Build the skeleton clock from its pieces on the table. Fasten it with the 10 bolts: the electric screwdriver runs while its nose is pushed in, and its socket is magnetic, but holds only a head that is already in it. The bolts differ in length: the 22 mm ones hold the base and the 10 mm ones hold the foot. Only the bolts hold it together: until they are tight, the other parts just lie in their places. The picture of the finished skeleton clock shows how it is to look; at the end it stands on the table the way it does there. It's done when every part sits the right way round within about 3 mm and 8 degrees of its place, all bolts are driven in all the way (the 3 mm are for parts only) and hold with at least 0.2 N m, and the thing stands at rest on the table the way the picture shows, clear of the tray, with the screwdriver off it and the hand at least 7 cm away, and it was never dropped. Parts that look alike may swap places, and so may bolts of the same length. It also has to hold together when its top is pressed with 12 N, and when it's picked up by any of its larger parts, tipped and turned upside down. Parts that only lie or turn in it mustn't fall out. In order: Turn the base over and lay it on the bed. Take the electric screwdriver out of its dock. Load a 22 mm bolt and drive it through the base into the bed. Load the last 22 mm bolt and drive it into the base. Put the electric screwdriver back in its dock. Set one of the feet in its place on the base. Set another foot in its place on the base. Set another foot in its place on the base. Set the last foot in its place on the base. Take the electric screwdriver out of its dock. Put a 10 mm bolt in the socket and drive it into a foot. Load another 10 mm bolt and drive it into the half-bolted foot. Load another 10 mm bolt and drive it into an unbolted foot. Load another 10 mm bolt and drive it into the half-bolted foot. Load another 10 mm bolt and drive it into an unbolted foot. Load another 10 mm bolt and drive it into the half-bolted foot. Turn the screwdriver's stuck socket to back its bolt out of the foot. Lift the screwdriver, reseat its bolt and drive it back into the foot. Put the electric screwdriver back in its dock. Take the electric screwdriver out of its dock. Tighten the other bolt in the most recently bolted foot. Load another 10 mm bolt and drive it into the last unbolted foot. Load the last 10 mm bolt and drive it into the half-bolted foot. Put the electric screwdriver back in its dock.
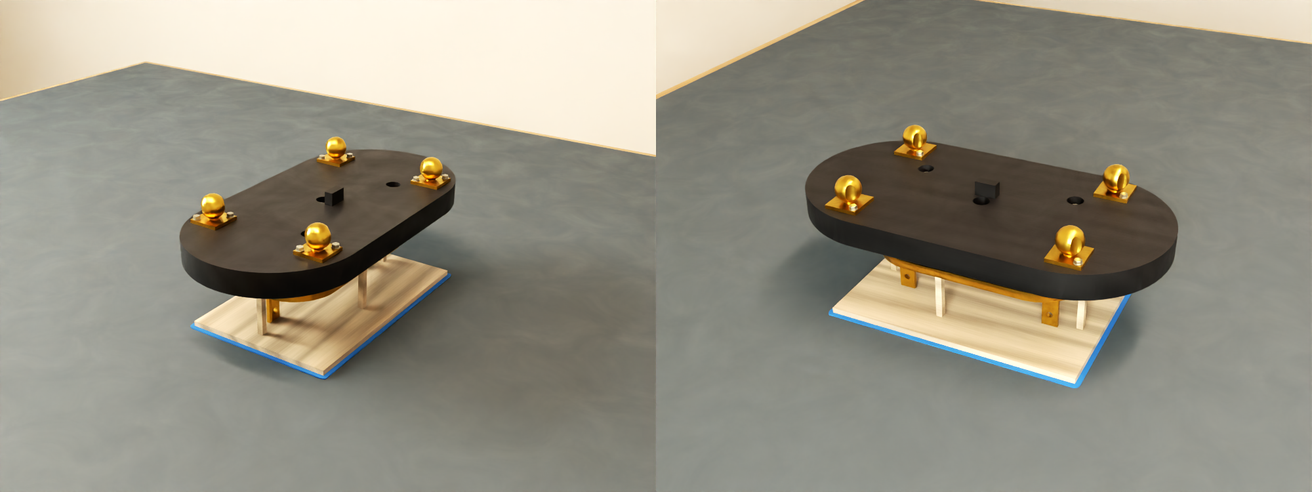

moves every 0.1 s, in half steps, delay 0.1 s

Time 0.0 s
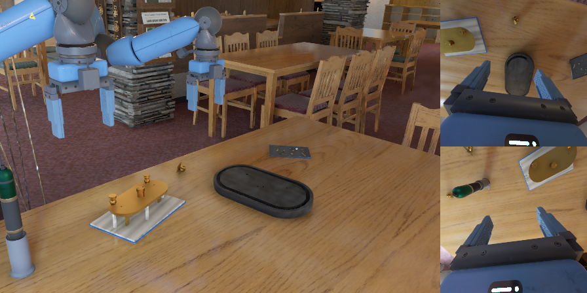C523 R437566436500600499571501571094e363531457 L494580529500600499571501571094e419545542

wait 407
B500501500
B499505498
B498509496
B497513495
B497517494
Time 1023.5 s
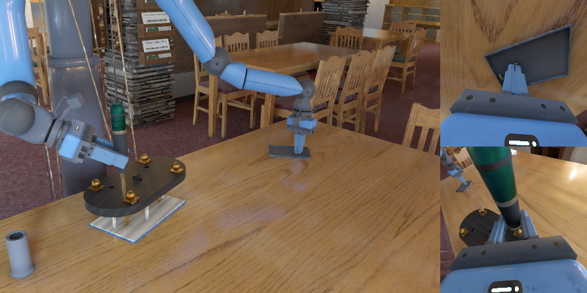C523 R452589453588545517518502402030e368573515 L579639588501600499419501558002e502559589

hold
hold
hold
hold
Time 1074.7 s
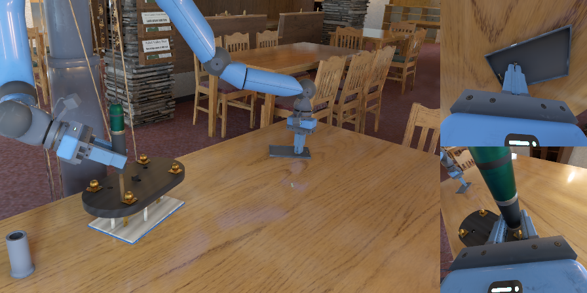C523 R451589452589542516517501401030e368573516 L579639588501600499419501558002e502559589

hold
hold
hold
hold
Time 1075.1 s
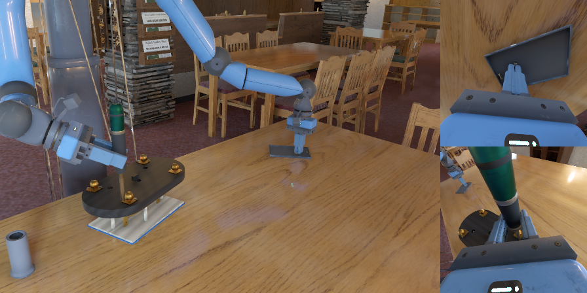C523 R451589452589542516517501401030e368573516 L579639588501600499419501558002e502559589

hold
hold
hold
hold
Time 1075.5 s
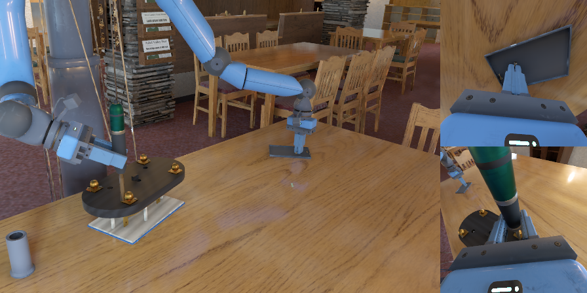C523 R451589452589542516517501401030e368573516 L579639588501600499419501558002e502559589

hold
hold
hold
hold
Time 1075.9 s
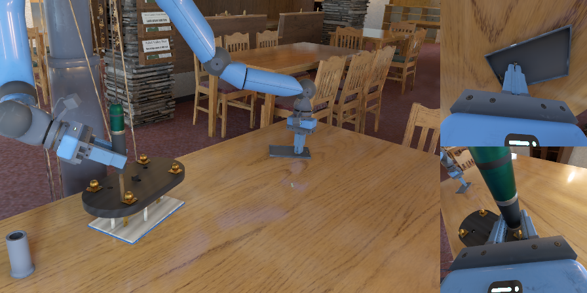C523 R451589452589542516517501401030e368573516 L579639588501600499419501558002e502559589

hold
hold
hold
hold
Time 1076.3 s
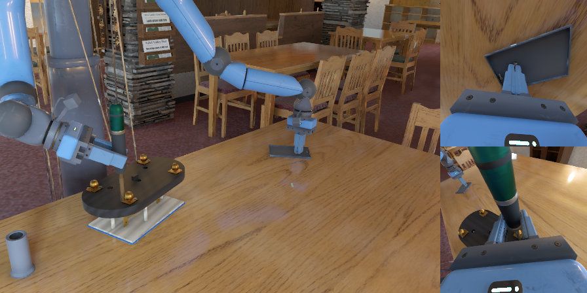C523 R451589452589542516517501401030e368573516 L579639588501600499419501558002e502559589

hold
hold
hold
hold
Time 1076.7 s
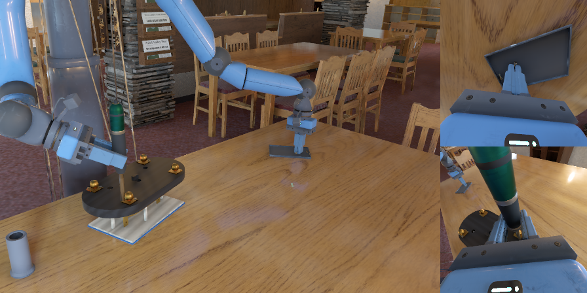C523 R451589452589542516517501401030e368573516 L579639588501600499419501558002e502559589

hold
hold
hold
hold
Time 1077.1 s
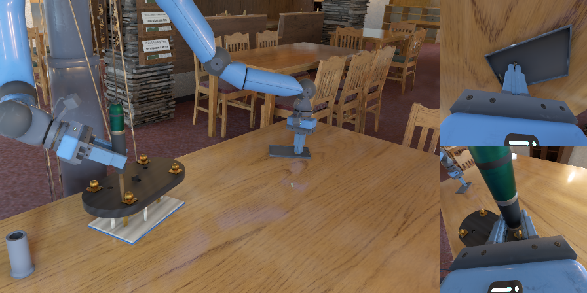C523 R451589452589542516517501401030e368573516 L579639588501600499419501558002e502559589

hold
hold
hold
hold
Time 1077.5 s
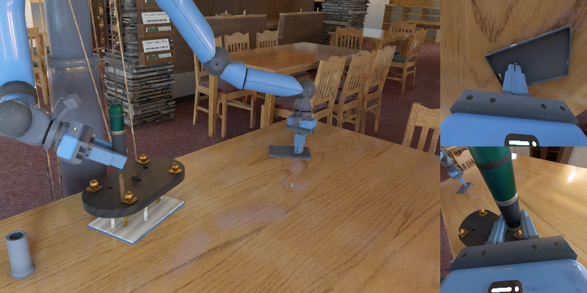C523 R451589452589542516517501401030e368573516 L579639588501600499419501558002e502559589

hold
R501502506
R501508506
R501514506
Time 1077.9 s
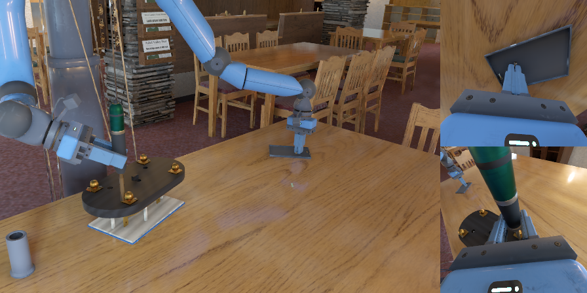C523 R451589452589542516517501401030e368573516 L579639588501600499419501558002e502559589

R501516506
hold
R501512504
R501514504
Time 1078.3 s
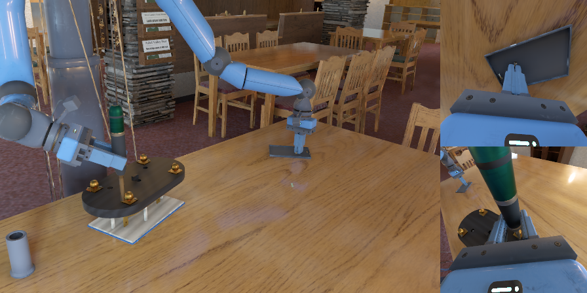C523 R451590452589542516518501402030e368573516 L579639588501600499419501558002e502559589

hold
R503516506
hold
hold
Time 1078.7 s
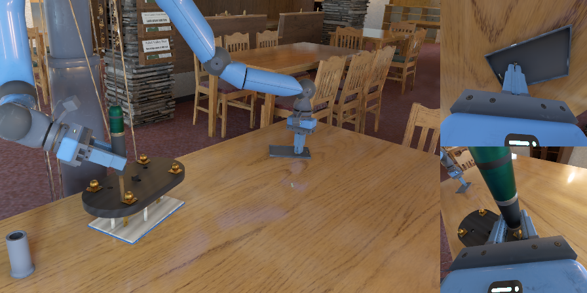C523 R451590452589542516517501401030e368573516 L579639588501600498419502558002e502559589

hold
hold
hold
hold
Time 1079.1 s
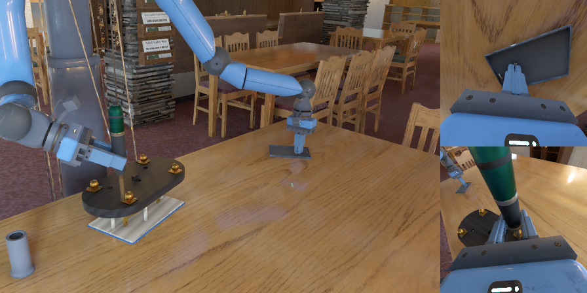C523 R451590452590542516517500401030e368573516 L579639588501600498419502558002e502559589

hold
hold
hold
hold
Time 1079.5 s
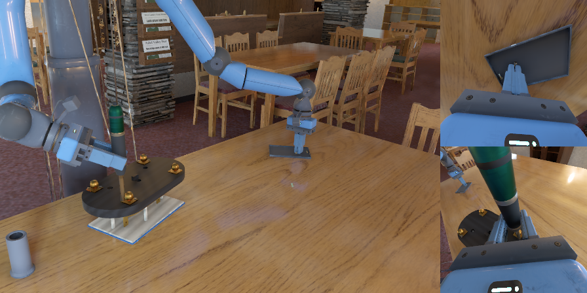C523 R451590452590542516517501401030e368573516 L579639588501600498419502558002e502559589

hold
hold
hold
hold
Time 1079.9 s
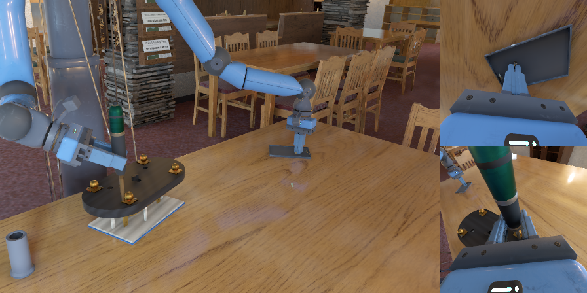C523 R451590452589542516517501401030e368573516 L579639588501600498419502558002e502559589

hold
hold
hold
hold
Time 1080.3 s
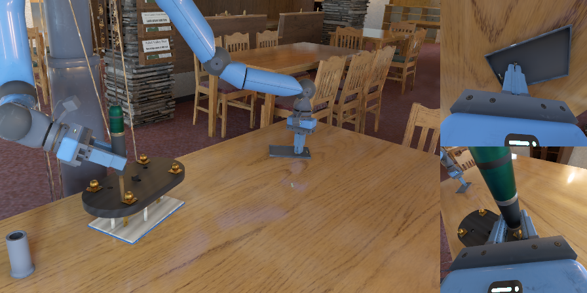C523 R451590452590542516517500401030e368573516 L579639588501600498419502558002e502559589

hold
hold
hold
hold
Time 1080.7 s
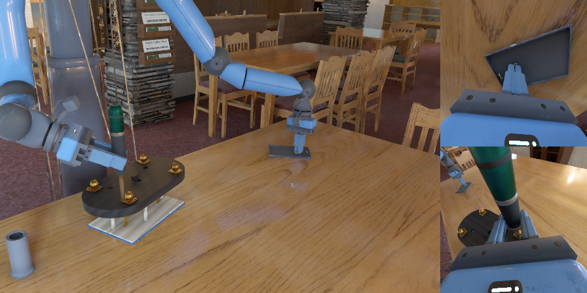C523 R451590452590542516517500401030e368573516 L579639588501600498419502558002e502559589

hold
hold
hold
hold
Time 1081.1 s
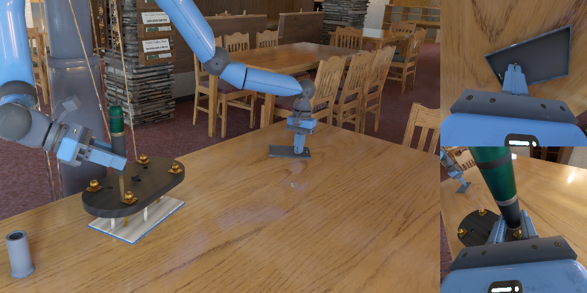C523 R451590452590542516517500402030e368573516 L579639588501600498419502558002e502559589

hold
hold
hold
hold
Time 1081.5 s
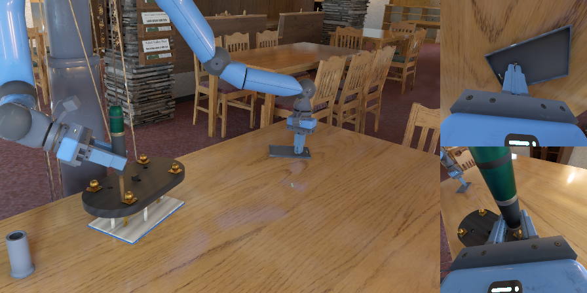C523 R451590452590542516517500401030e368573516 L579639588501600498419502558002e502559589

hold
hold
hold
hold
